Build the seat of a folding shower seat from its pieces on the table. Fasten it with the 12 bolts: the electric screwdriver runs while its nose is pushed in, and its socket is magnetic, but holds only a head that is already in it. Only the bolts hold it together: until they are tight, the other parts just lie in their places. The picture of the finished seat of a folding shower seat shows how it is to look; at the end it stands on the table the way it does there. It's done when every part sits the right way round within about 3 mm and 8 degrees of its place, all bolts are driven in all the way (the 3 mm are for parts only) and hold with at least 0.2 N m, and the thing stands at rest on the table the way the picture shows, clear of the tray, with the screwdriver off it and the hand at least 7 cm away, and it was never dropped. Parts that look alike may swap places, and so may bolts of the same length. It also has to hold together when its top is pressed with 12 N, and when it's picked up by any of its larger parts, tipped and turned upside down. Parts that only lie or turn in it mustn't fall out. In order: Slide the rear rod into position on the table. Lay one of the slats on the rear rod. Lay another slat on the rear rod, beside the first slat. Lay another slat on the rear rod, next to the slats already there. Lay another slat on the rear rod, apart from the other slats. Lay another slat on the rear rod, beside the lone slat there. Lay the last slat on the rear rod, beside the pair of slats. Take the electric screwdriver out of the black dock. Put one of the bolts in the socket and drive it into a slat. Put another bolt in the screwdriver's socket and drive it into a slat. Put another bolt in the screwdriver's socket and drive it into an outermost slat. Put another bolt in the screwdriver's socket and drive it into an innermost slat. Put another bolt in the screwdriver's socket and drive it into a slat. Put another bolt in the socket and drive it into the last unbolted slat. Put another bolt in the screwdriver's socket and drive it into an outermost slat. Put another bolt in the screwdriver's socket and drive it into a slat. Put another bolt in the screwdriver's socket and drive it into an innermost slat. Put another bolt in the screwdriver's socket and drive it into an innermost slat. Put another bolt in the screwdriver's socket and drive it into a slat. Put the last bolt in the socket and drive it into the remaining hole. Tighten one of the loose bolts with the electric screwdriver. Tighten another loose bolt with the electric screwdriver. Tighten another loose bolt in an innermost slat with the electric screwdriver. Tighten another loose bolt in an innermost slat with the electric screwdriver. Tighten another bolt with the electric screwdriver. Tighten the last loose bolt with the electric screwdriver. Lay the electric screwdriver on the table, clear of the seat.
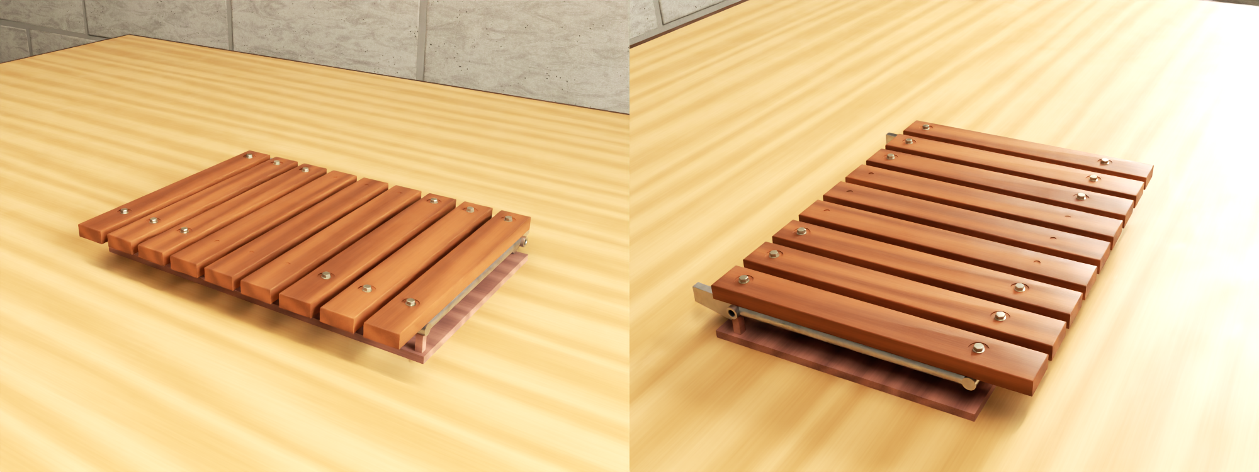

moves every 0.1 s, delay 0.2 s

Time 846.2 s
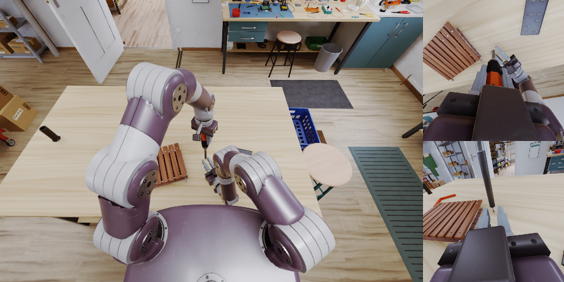C556 R491709359451511587587500549020e514635319 L492665359499600499589500454031e474558314

R507499492500500499500 L499497499500499500500
R512499491499501497500 L498496499
R519502496497503493492 L493495499500498500500
R526507504495505489500 L486496501500496500500
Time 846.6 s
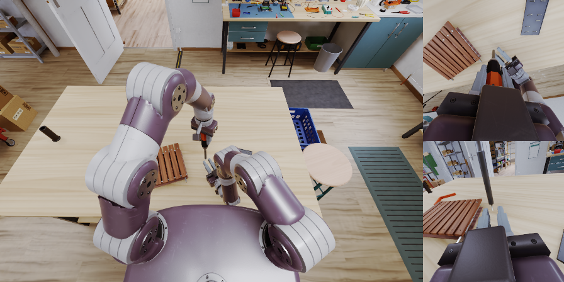C556 R495709356452513587587498548020e515635319 L492665360499600499589500455031e474558314

R531511514493506484500 L477498503500494500500
R534515523490506479500 L467502505500492501500
R537517527487505476500 L460505506500489501500
R539517526484504474500 L457507506500488500500
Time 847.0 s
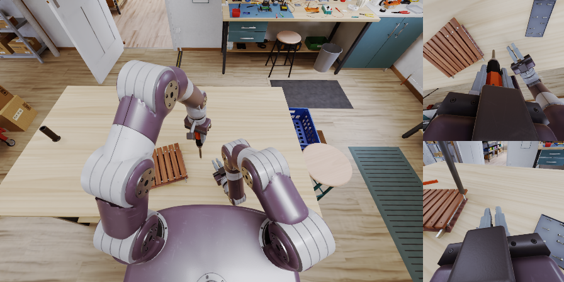C556 R508714362465533588589482543012e523628325 L482665361500600499593500463031e468557315

R540515521482501474500 L455507505500488500500
R541512516479498474500 L453507505500487501500
R539509511477494475500 L453507506501487501500
R535506506475491478500 L453507507501488501500
